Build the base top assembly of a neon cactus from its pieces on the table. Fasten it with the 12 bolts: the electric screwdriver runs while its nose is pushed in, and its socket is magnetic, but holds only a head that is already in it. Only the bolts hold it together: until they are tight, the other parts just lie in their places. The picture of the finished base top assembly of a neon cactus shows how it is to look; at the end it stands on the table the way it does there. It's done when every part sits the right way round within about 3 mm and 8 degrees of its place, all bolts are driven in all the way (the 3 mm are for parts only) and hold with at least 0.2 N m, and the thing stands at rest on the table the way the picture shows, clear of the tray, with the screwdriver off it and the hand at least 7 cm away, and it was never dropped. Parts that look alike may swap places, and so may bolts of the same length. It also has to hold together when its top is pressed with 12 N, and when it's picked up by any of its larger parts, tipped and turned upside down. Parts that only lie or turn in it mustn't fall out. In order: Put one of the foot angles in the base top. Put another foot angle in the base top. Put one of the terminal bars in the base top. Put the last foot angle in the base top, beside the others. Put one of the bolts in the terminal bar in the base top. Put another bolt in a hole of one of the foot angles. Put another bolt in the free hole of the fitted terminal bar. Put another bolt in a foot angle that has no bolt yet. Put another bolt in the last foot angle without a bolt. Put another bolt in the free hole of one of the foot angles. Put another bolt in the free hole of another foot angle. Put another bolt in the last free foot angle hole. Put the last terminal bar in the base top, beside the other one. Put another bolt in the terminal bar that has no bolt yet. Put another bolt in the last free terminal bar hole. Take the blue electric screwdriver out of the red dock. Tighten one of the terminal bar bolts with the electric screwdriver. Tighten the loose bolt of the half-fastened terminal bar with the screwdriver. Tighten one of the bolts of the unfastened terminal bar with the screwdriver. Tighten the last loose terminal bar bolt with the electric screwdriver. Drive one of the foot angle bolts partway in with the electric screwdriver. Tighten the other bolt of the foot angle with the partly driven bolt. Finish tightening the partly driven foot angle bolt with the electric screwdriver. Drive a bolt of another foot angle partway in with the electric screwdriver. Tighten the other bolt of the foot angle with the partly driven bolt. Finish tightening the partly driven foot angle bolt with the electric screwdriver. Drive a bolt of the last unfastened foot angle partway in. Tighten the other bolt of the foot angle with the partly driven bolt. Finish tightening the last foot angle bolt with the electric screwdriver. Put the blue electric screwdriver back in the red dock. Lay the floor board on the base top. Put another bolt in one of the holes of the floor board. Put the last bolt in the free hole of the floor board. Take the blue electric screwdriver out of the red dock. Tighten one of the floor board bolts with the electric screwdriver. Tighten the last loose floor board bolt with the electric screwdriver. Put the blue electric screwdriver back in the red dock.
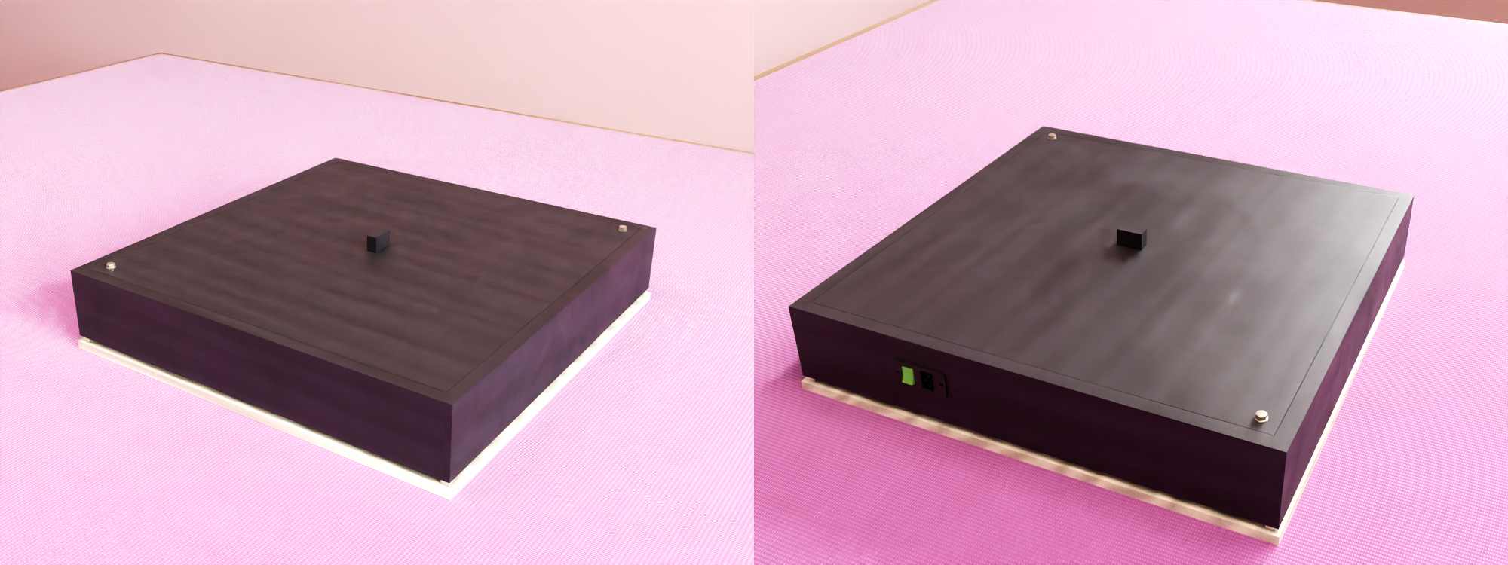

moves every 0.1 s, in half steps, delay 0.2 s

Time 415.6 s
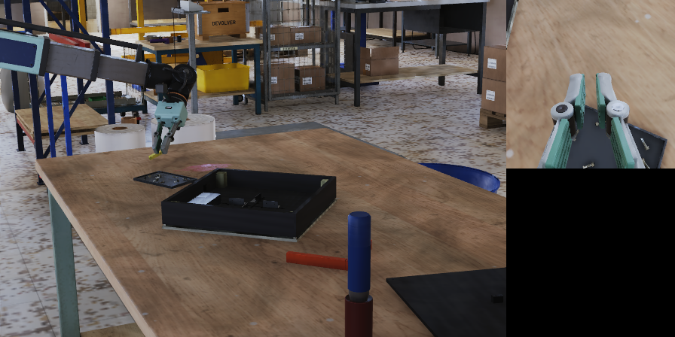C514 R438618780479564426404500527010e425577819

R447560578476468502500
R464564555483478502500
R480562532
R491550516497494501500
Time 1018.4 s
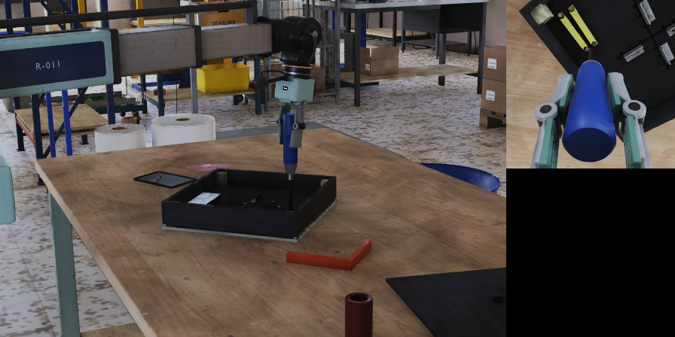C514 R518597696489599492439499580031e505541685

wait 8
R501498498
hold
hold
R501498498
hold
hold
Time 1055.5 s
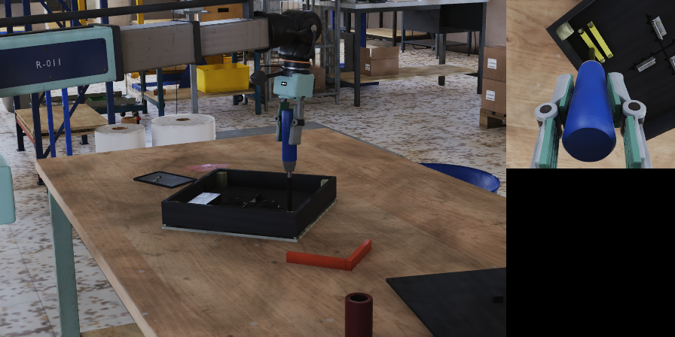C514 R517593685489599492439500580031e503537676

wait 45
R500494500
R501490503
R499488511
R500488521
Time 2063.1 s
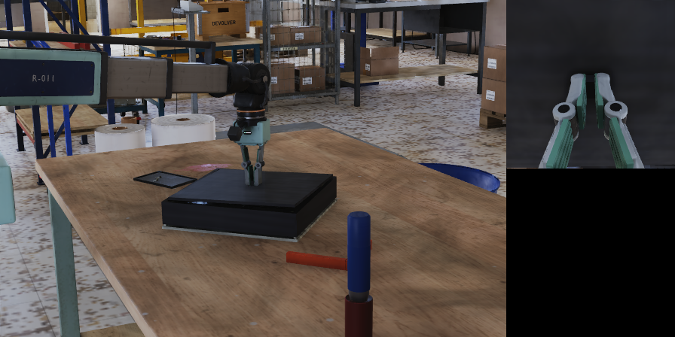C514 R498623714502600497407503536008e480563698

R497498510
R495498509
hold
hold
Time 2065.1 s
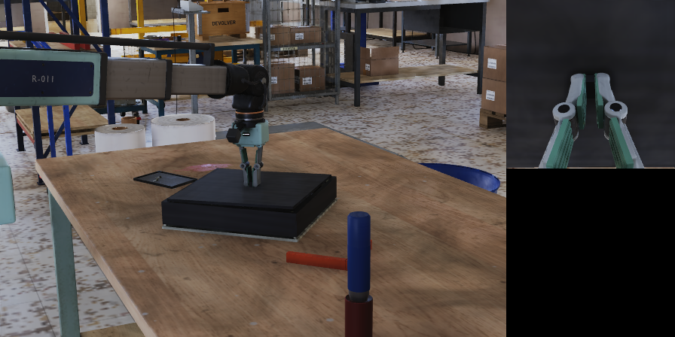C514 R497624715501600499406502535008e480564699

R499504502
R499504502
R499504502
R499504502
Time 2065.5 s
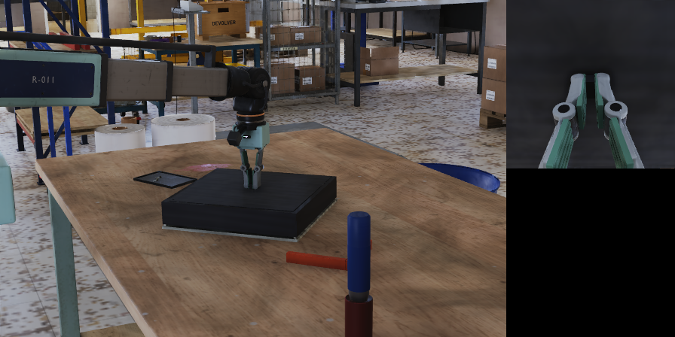C514 R497626715500600500406500535008e480565698

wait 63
R499502502
R499500502502500501514
R499500502502500501512
hold
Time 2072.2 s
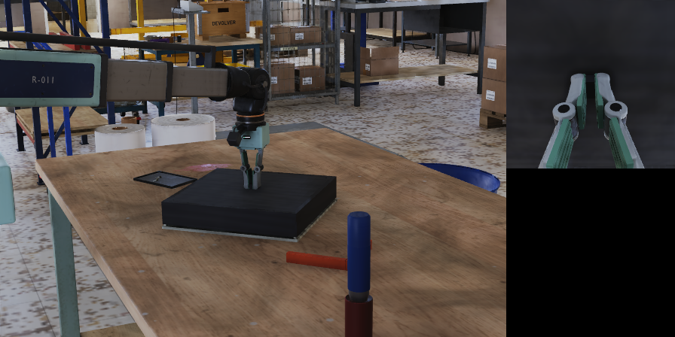C514 R497626715501600500406500535008e480565697

hold
hold
R500496500
R500492500
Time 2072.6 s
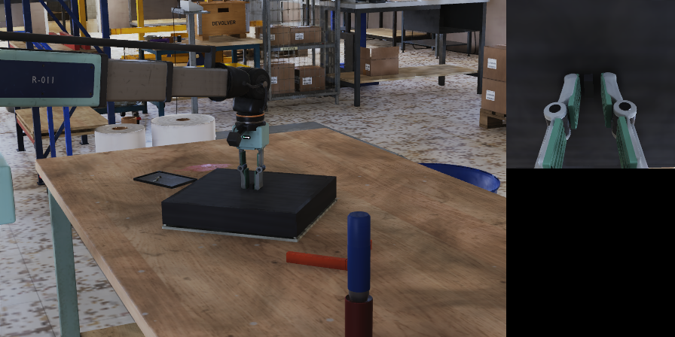C514 R497626716500600501406500535020e480565697

R500488500
R500482500
R500474500
R501464498
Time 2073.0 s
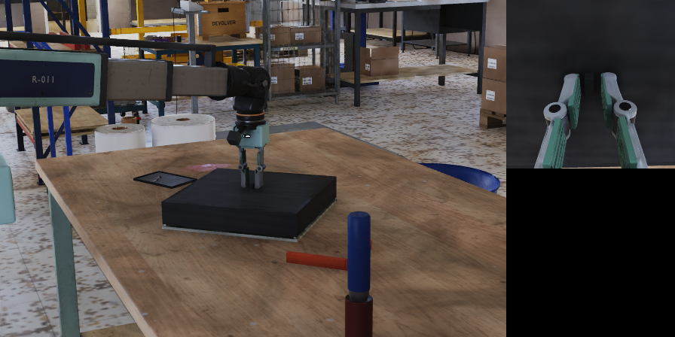C514 R497625716500600501406500535020e480564697

R501458498
R499456497
R500466500
R500478500
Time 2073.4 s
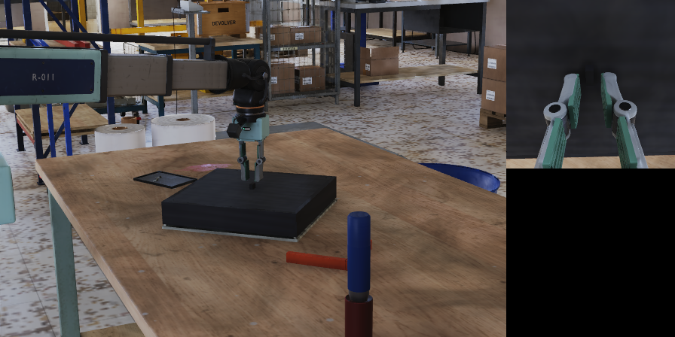C514 R497621716500600501406500535020e480560697

hold
hold
hold
hold
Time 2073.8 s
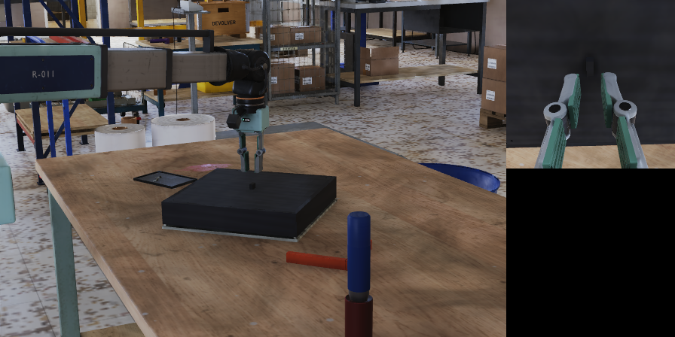C514 R497616715500600501406500535020e480557697

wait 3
B500503500
B500507500
B500512500
B500515500
B500519500
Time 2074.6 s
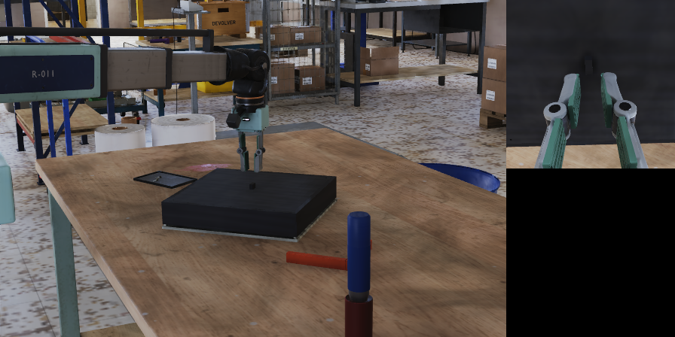C514 R497616716500600501406500535020e480556698

B500523500
B500527500
B501531500
B501534500
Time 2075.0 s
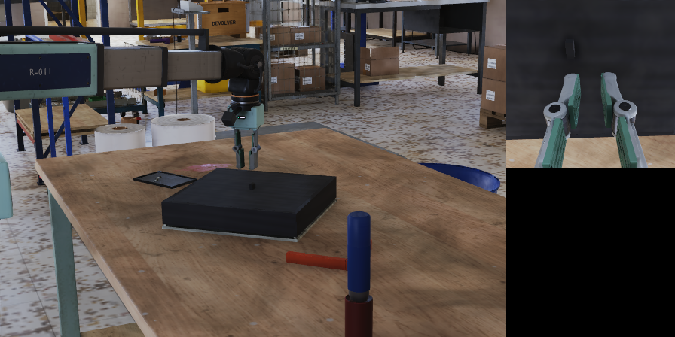C514 R494616723500600501406500535020e477556705

B500538500
B500541501
B501545501
B501548500
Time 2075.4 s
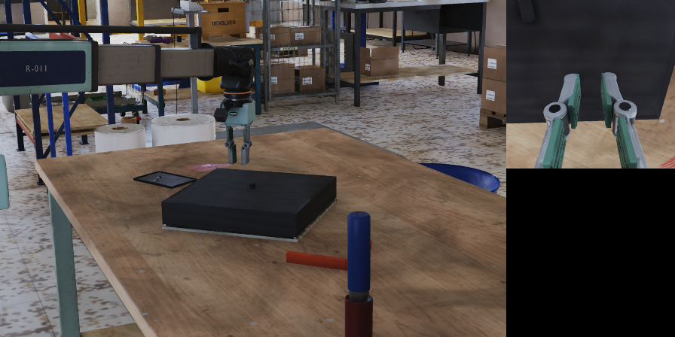C514 R489616736500600501406500535020e472557718

B501551500
B501554500
B500557500
B500560500
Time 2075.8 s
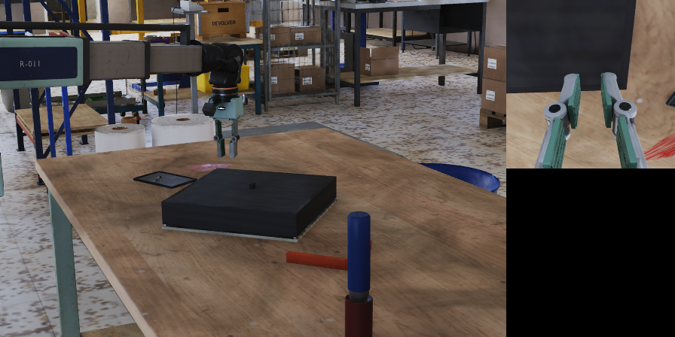C514 R481616755500600501406500535020e464556736

B501562501
B502565501
B501567500
B501569500
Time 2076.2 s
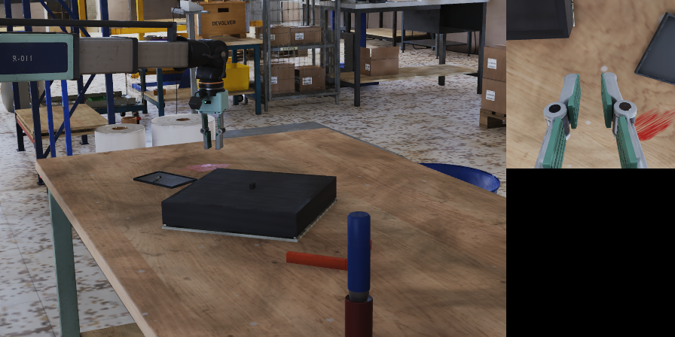C514 R472616778500600501406500535020e455556759

B501571500
B501573500
B501575500
B501576501
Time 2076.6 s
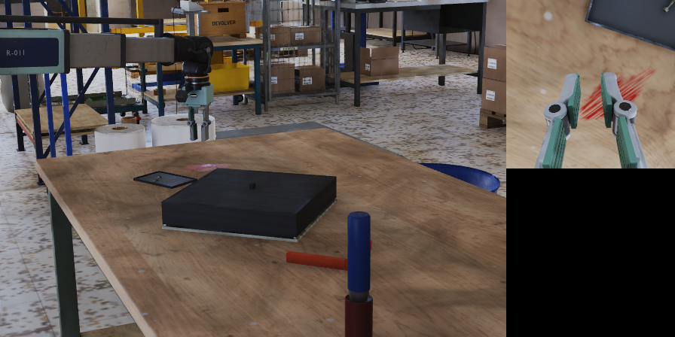C514 R461616804500600501406500535020e444556786

R500500500 B501577501
B502578500
B502579500
B501579500
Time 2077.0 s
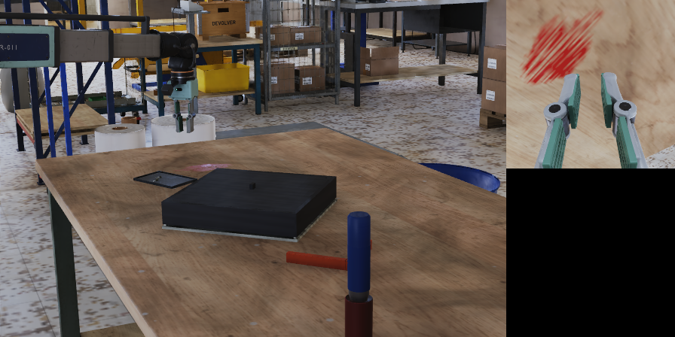C514 R449616834500600501406500535020e432556815

B501579501
B501580500
B501580500
B502580500
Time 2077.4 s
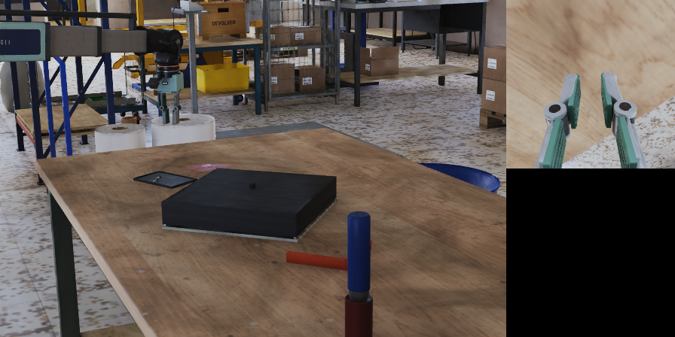C514 R436615864500600501406500535020e420556846

B502579501
B501578501
B501577500
B502576500
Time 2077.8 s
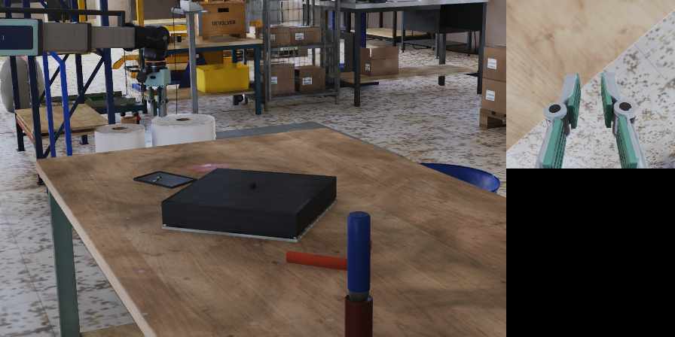C514 R424616896500600501406500535020e407556877

B502576500
B501574501
B501572501
B502570500
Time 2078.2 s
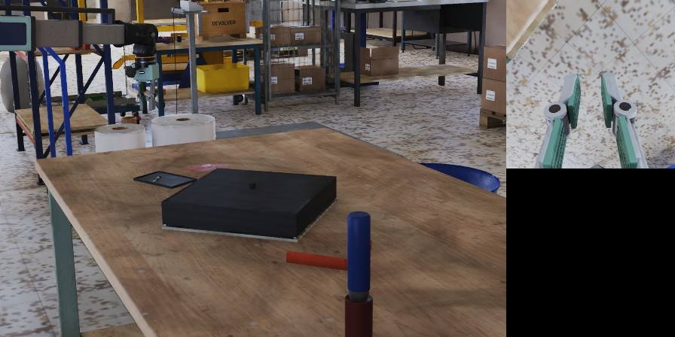C514 R412616925500600501406500535020e395556907

B502569500
B501567500
B501564500
B501561500
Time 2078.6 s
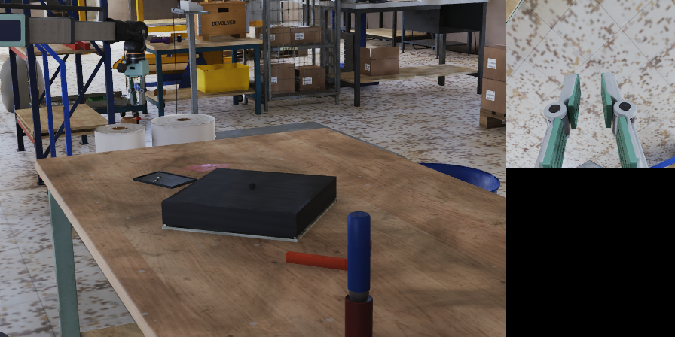C514 R401616953500600501406500535020e384556934

B501558501
B501556501
B501553500
B501550500
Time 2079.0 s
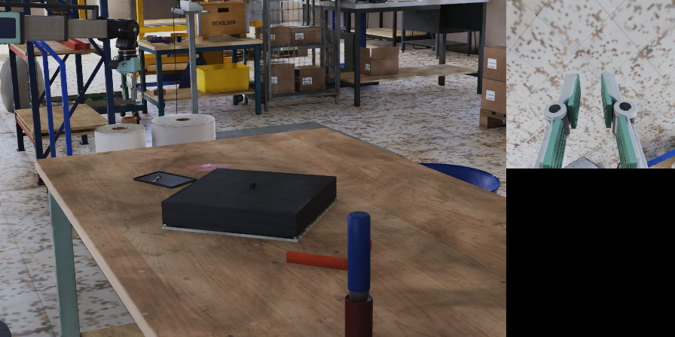C514 R390616977500600501406500535020e374556958

B502547500
B501544500
B500540500
B501536500
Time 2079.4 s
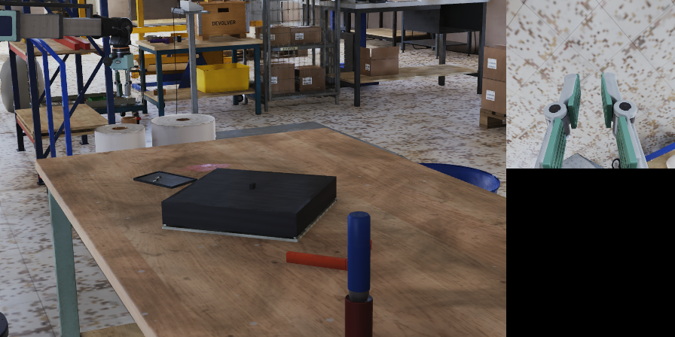C514 R382615997500600501406500535020e366556978

B501532500
B501529500
B501525501
B500522500
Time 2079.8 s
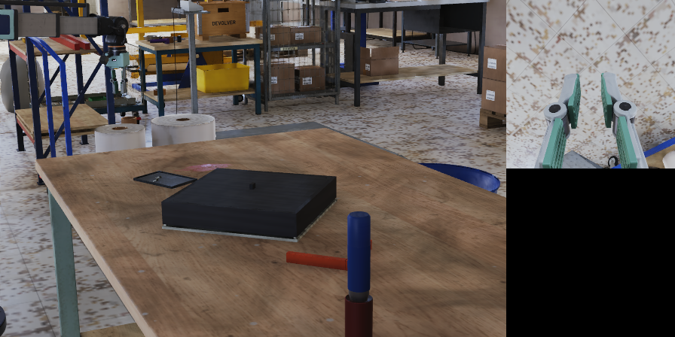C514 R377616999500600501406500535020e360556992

B500518500
B501514500
B500509500
B500505500
